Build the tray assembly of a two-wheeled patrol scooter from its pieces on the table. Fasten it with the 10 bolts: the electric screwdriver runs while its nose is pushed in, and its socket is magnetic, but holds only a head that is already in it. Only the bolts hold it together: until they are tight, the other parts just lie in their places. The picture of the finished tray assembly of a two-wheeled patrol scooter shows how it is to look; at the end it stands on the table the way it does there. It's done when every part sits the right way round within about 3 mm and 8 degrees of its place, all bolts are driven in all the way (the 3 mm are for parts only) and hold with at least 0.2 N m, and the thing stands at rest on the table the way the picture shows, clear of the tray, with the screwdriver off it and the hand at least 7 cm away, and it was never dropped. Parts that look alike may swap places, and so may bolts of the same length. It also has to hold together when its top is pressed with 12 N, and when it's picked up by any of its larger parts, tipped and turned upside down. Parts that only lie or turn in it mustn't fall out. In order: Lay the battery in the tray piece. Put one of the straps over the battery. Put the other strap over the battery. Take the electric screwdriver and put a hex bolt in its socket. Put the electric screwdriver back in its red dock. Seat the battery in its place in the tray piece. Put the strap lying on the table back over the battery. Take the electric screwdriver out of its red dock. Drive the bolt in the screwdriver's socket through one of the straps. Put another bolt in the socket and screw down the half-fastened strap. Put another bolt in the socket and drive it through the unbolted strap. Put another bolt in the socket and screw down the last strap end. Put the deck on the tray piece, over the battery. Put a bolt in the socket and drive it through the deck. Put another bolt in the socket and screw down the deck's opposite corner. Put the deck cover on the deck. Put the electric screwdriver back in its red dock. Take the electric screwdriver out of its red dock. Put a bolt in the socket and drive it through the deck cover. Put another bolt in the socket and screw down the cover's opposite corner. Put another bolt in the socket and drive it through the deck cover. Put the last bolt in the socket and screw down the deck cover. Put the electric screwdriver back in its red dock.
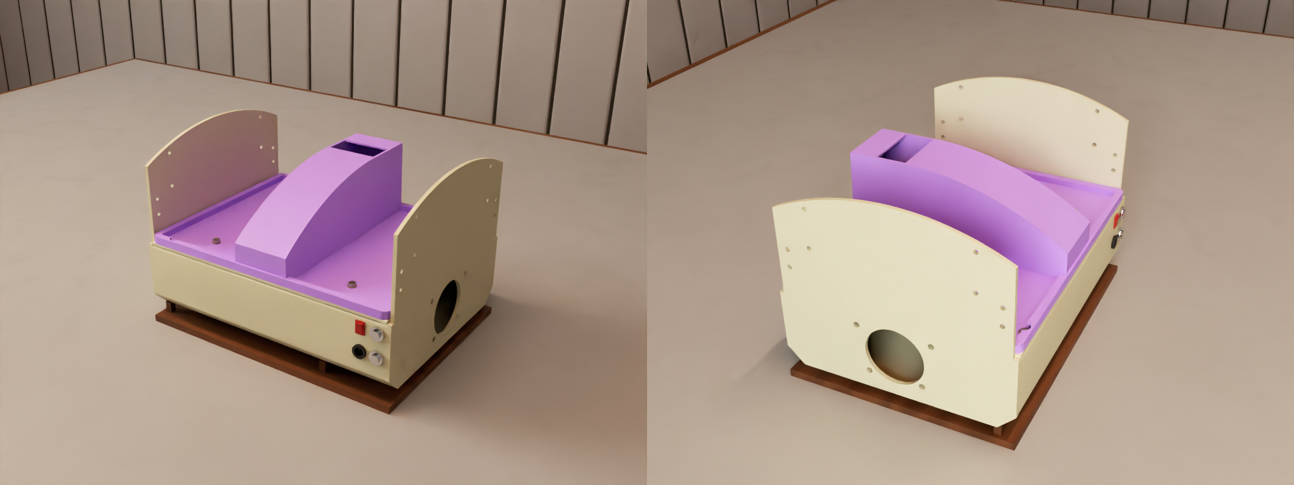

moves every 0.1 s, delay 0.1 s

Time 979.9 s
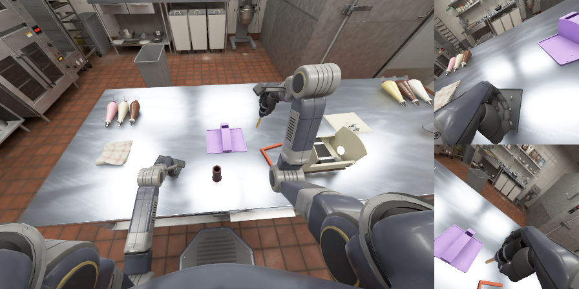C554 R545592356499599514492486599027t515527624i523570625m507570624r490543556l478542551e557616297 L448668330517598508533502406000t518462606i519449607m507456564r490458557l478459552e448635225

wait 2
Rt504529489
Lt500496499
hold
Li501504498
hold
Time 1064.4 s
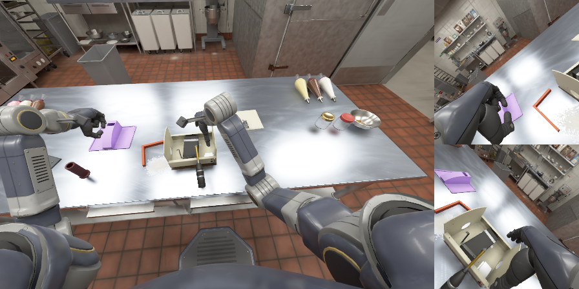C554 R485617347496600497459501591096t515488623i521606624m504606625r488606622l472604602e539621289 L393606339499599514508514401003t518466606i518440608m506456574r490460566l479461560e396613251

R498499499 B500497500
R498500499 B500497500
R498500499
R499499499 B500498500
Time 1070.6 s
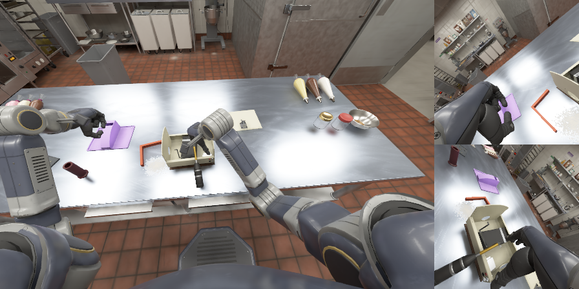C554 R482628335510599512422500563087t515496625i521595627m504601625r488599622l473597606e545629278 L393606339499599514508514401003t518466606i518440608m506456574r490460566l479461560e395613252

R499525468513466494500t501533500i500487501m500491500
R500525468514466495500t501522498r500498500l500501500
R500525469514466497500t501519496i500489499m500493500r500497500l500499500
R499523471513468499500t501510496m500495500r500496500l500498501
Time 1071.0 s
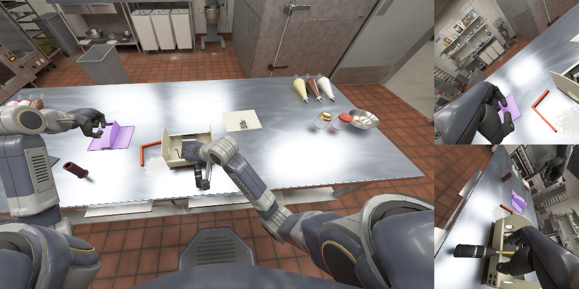C554 R481639322506593537401500515042t516530626i521582628m504592625r488596621l472596607e553635259 L393606339499599514508514401003t518466606i518440608m506456574r490460566l479461560e395613252

R500519476511474500500t500498499i500498499m500495500r500495500l500496502
R501513483508482501500t499482501i500504499m500496500r500492500l500493502
R502506492504491501500t499475501i500506498m500496500r500491500l500492502
R502502498
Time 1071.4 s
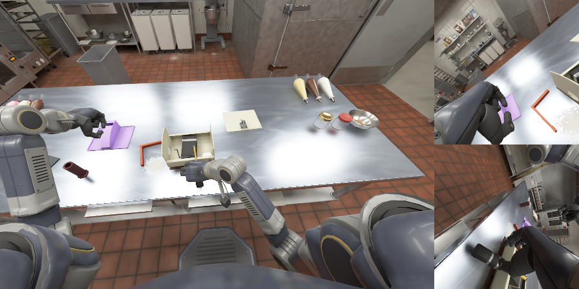C554 R480646313490586549402500481042t516525625i521579627m504585625r488588621l472589609e556636246 L393606340499599514508514401003t518466606i518440608m506456574r490460566l479461560e395613252

hold
hold
hold
hold
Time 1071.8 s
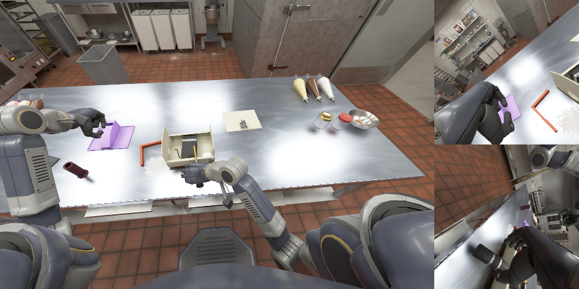C554 R480646313490586550402500480057t515511625i521583625m504584626r488584621l472586609e556636246 L393606340499599514508514401003t518466606i518440608m506456574r490460566l479461560e395613252

hold
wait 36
R500503502
R499508505499500499500
R498513508498500499500
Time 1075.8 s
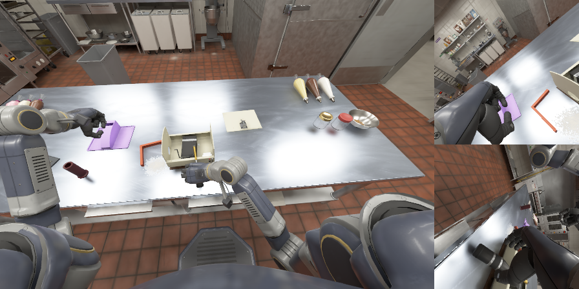C554 R480648315490587549402500480057t515511625i521583625m504584626r488584621l472586609e556636247 L393606340499599514508514401003t518466606i518440608m506456574r490460566l479461560e395613252

R498516509498500500500
R499515508
R499512507499500500500
R499510506
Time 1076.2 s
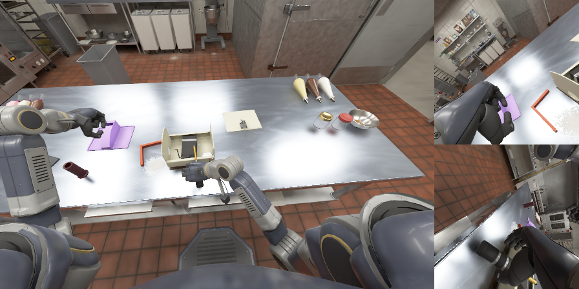C554 R479655319491588547402500480057t515511625i521583625m504583626r488584621l472586609e555636249 L393606340499599514508514401003t518466606i518440608m506456574r490460566l479461560e395613252

R500509505
R501508504
R501506503
R501503502
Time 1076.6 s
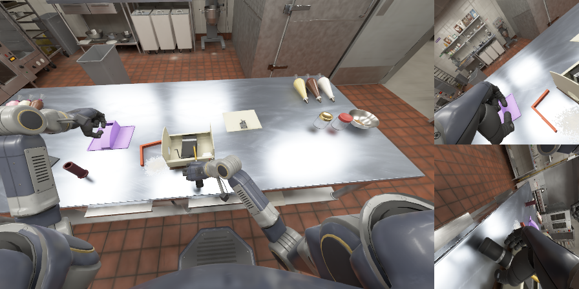C554 R478659321491588546402500480057t515511625i521583625m504583626r488584621l472586609e555636250 L393606339499599514508514401003t518466606i518440608m506456574r490460566l479461560e395613252

hold
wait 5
Rt500505500i500495500m500495500r500495500l500496500
hold
Rt500505500i500495500m500495500r500495500l500496500
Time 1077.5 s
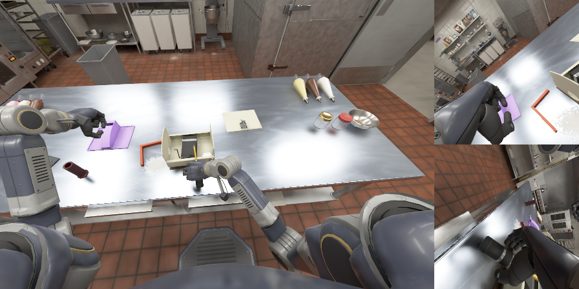C554 R479659321491588546402500480053t515513625i521580625m504581626r488581622l472584609e555636250 L393606339499599514508514401003t518466606i518440608m506456574r490460566l479461560e395613252

Rt500501500i500499500m500499500r500497500l500496500
Rt500506499i500497499m500498499
Rt500510498i500495499m500497499
Rt500510499i500495500
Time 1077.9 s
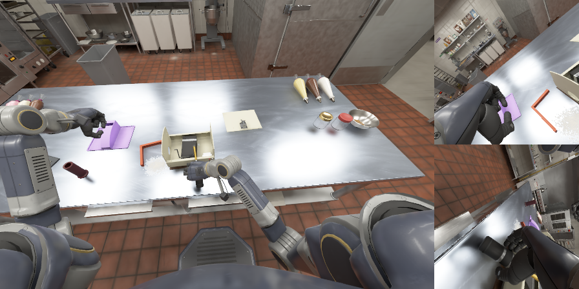C554 R479659321491588546402500480043t515518624i521576625m504577625r488577622l472579609e555636250 L393606339499599514508514401003t518466606i518440608m506456574r490460566l479461560e395613252

Rt500497501i500501501m500500501
Rt500493501
hold
Rt500497500
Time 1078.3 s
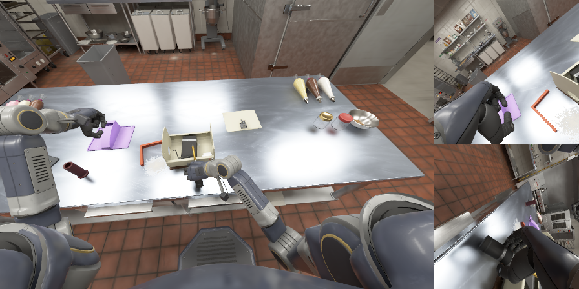C554 R479659321491588546402500480043t515518624i521576626m504577626r488577622l472579609e555636250 L393606339499599514508514401003t518466606i518440608m506456574r490460566l479461560e395613252

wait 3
Rt500501500
Rt500505500i500494500m500494500r500495500l500496500
hold
Rt500505500i500494500m500494500r500495500l500496500
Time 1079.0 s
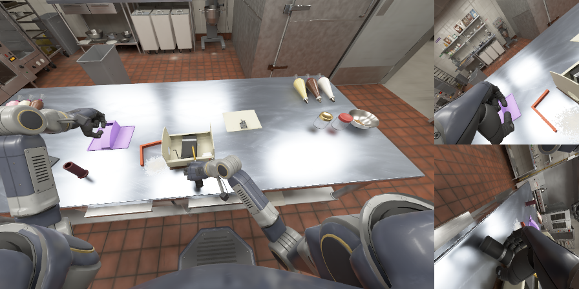C554 R479659321491588546402500480039t515519624i521573626m504574626r488575622l472577609e555636250 L393606339499599514508514401003t518466606i518440608m506456574r490460566l479461560e395613252

Rt500504500i500501500m500500499r499495500l500496500
Rt500501500i500502500r499495500l500496500
Rt500503499i500496499m500498499r500493500l500492500
Rt500507499i500493499m500496500r500499500
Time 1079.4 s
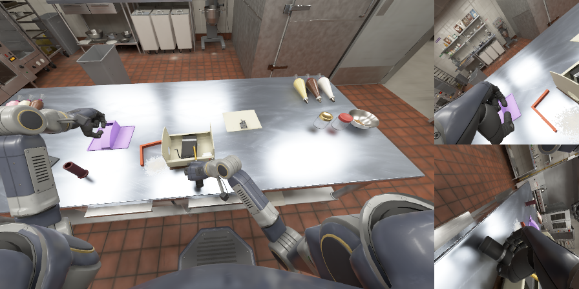C554 R479659321491588546402500480035t515522625i521572626m504572625r487569622l472571609e555636250 L393606339499599514508514401003t518466606i518440608m506456574r490460566l479461560e395613252

R501500499t500509498i500493499m500495500r500498499
Rt500510498r500498499
Rt501510498i500494499m500497499
Rr501499500l501499500
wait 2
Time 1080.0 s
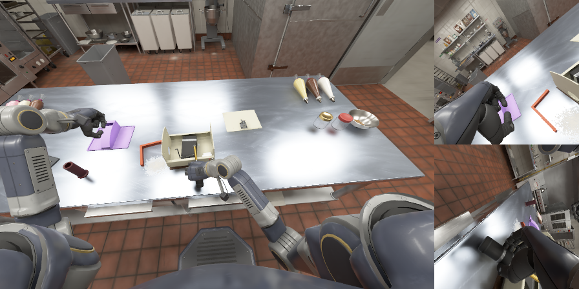C554 R479659321491588547402500480031t515522624i521569625m504569625r488568622l473565609e555636250 L393606339499599514508514401003t518466606i518440608m506456574r490460566l479461560e395613252

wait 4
Rm500497499
hold
hold
Rt501510498
hold
hold
Rt501514497i500492498m500496499
Rt502524493i500487497m500493498r500497499
Rt503531490i499484495m501491497r500496499
Ri499484495
Rt503531490i499483495m501490497l500499500
hold
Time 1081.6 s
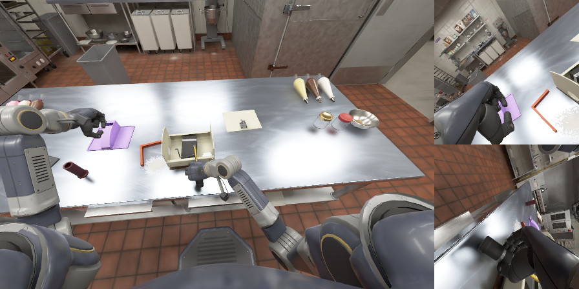C554 R479659321491588547402500480030t515524624i521568625m504568625r488567621l473565609e555636250 L393606339499599514508514401003t518466606i518440608m506456574r490460566l479461560e395613252

Rt503531489
Rm500491497
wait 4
R501498499
R501497499
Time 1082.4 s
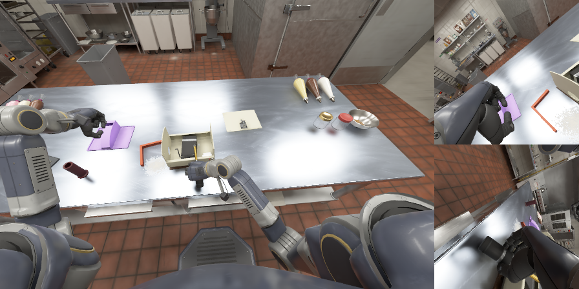C554 R479659321491588546402500480029t516524624i520568625m504568625r488567621l473564609e555636250 L393606339499599514508514401003t518466606i518440608m506456574r490460566l479461560e395613252

R500495499
R500492499
R501491500i500482495
R502491500
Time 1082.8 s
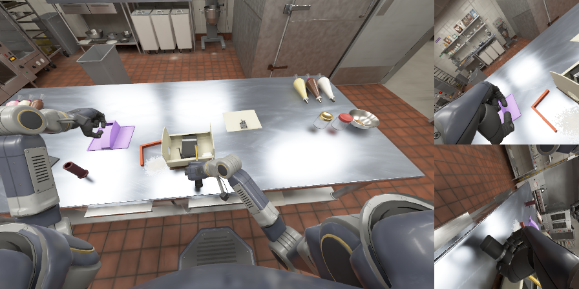C554 R479657321491588546402500480029t517524624i521569625m504568625r488566621l473564609e555636251 L393606339499599514508514401003t518466606i518440608m506456574r490460566l479461560e395613252

R502491499
R501492499t500530490
R500492499
R501492499
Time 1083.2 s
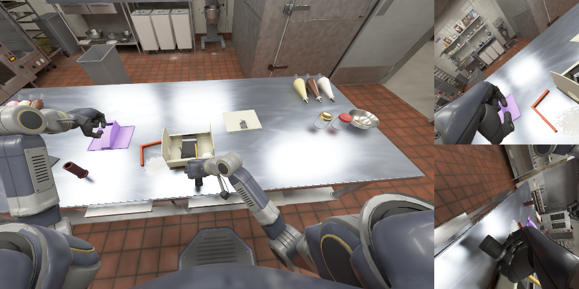C554 R479654321491588546402500480029t517524624i521569626m504568625r488567621l473564609e555636252 L393606339499599514508514401003t518466606i518440608m506456574r490460566l479461560e395613252

R501492499t500530489
R501494499
R501496499r500498500
hold
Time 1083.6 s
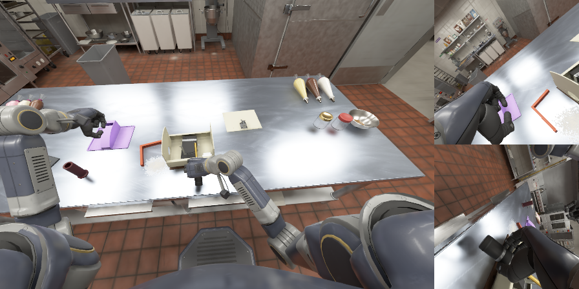C554 R479652321491588546402500480029t517524624i521569626m504568625r488567621l473564609e555636253 L393606339499599514508514401003t518466606i518440608m506456574r490460566l479461560e395613252

hold
Rt499530489m500490496r500497499
Rr500496499
hold
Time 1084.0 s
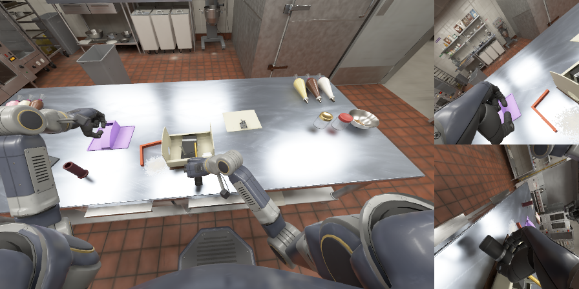C554 R479652321491588546402500480029t517524624i521569626m504568625r487567622l473564609e555636253 L393606339499599514508514401003t518466606i518440608m506456574r490460566l479461560e395613252

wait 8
Rt499530489
hold
hold
hold
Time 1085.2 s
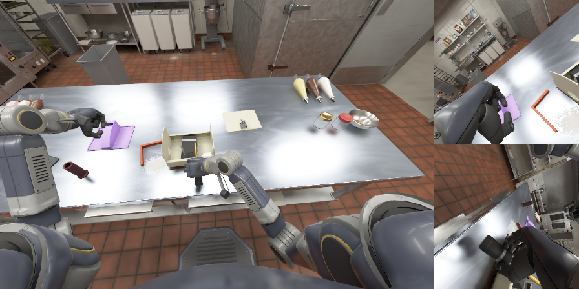C554 R479652321491588546402500480029t516524624i521569626m504568625r487566622l473564609e555636253 L393606339499599514508514401003t518466606i518440608m506456574r490460566l479461560e395613252

hold
Rt498530489
hold
hold
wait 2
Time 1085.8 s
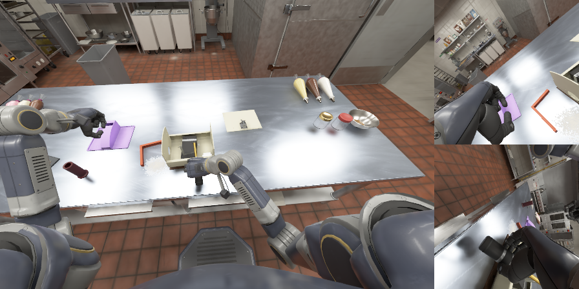C554 R479652321491588546402500480029t515524624i521568626m504568625r487567622l473564609e555636253 L393606339499599514508514401003t518466606i518440608m506456574r490460566l479461560e395613252

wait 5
Rm501490496
Rt500530489
hold
Rr500497499
hold
hold
hold
hold
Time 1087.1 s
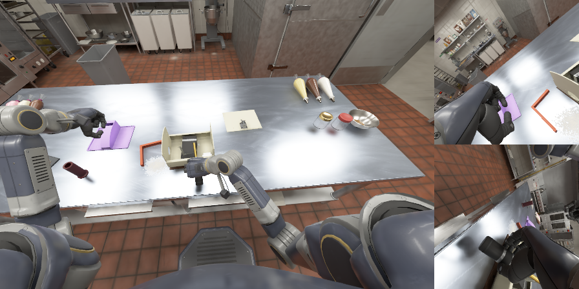C554 R479652321491588546402500480029t515524624i521568626m504568625r487567622l473564609e555636253 L393606339499599514508514401003t518466606i518440608m506456574r490460566l479461560e395613252

hold
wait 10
Rt501531489
R501498499
R501495499
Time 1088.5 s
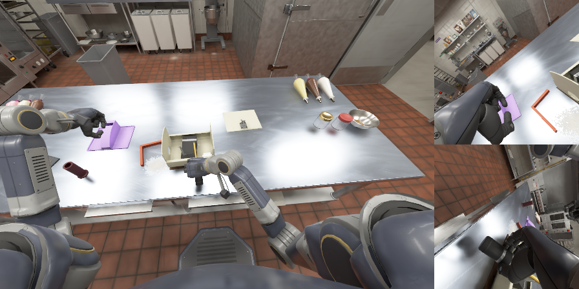C554 R479652321491588546402500480029t515524624i521568626m504568625r487567622l473564609e555636253 L393606339499599514508514401003t518466606i518440608m506456574r490460566l479461560e395613252

R501492499
R501490499
R500489499
R500488499
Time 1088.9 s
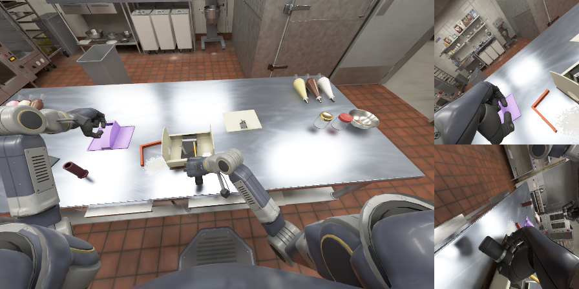C554 R479649321491588546402500480029t515524624i521568626m505568625r487567622l473564609e555636255 L393606339499599514508514401003t518466606i518440608m506456574r490460566l479461560e395613252

R500488499
R500488499
R501487499
R502487500
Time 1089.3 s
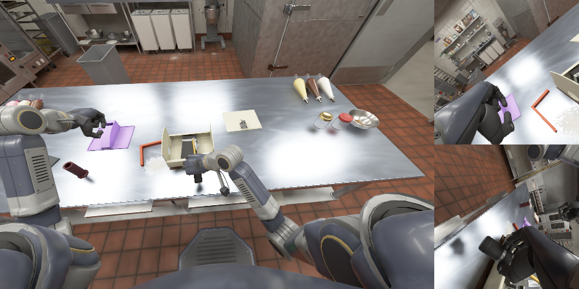C554 R478644321491588546402500480029t515524624i521568626m505568625r487567622l473564609e554635258 L393606339499599514508514401003t518466606i518440608m506456574r490460566l479461560e395613252

R502488500t501530490
R501488499
R501487499
R500487499501500500500
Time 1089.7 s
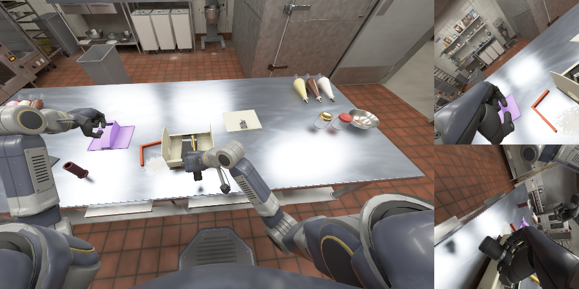C554 R479639321491588546402500480029t515524624i521568626m505568625r487567622l473564609e554635262 L393606339499599514508514401003t518466606i518440608m506456574r490460566l479461560e395613252

R500488499
R501491499
R501493499
hold
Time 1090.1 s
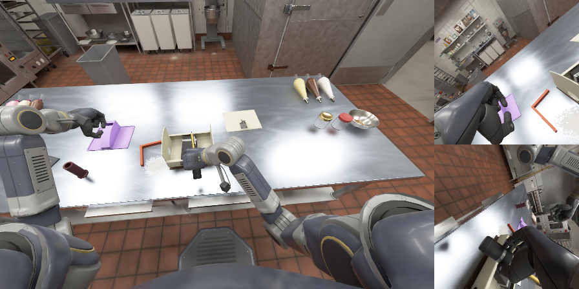C554 R478635321491588547402500480029t515524624i521568626m505568625r487567622l473564609e553634264 L393606339499599514508514401003t518466606i518440608m506456574r490460566l479461560e395613252

hold
hold
hold
hold
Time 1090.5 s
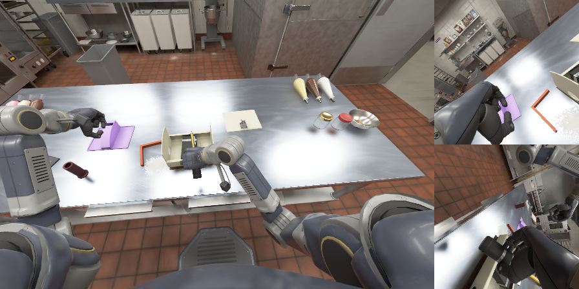C554 R478634321491588547402500480029t515524624i521568626m505568625r487567622l473564609e553634265 L393606339499599514508514401003t518466606i518440608m506456574r490460566l479461560e395613252

hold
Rt502531490r501497500
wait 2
Ri499482494r500496499
hold
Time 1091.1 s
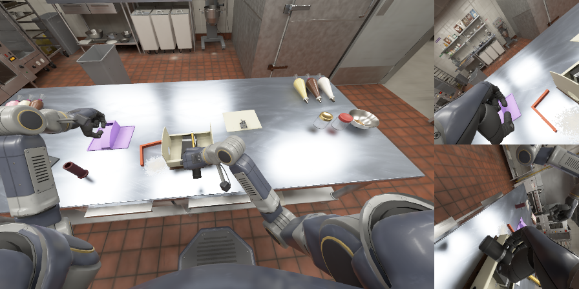C554 R478634321491588547402500480029t516524624i521568626m505568625r488567622l473564609e553634265 L393606339499599514508514401003t518466606i518440608m506456574r490460566l479461560e395613252

hold
Rt501531489
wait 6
Rt500531489
hold
hold
hold
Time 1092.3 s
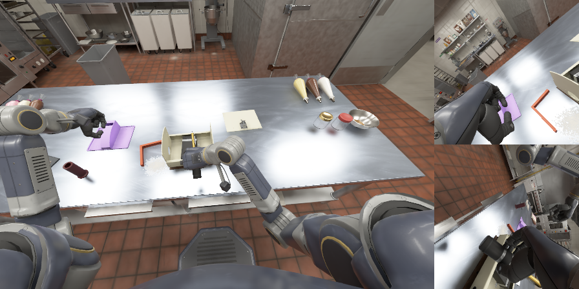C554 R478634321491588547402500480029t516523624i521568625m505568625r488566622l473564609e553634265 L393606339499599514508514401003t518466606i518440608m506456574r490460566l479461560e395613252

hold
Ri499483495
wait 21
Rt499531489
hold
